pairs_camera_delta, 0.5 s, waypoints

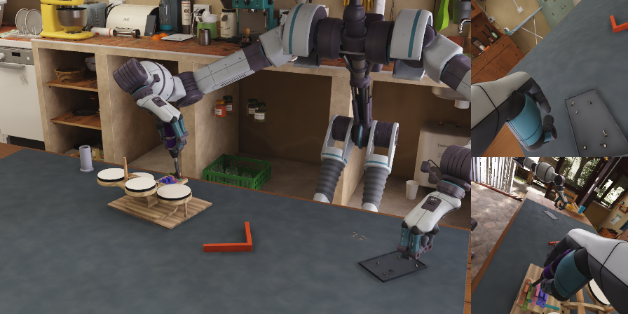R -198 -38 1730, 11 91 40, 76 18 -62, 25, tips 23 36 152, 33 81 154, 9 82 153. L 440 244 1341, -1 93 37, 78 -23 59, 0, tips 24 -44 134, 27 -72 136, 9 -54 93. Base. Camera 1547, 0 -93 -37

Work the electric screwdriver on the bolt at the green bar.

R: position x=-9 y=+2 z=+1 rotation rx=-0.2 ry=+1.7 rz=-3.8 grip=-15 thumb thumb_x=+1 thumb_y=+27 thumb_z=-10 index index_x=-2 index_y=-10 index_z=-3 middle middle_x=-1 middle_y=-14 middle_z=-5 | L: position x=+0 y=+0 z=+0 thumb thumb_x=+0 thumb_y=+0 thumb_z=+0 index index_x=+0 index_y=+0 index_z=+0 middle middle_x=+0 middle_y=+0 middle_z=+0 | base forward=+0 left=+0 turn_left=+0.0
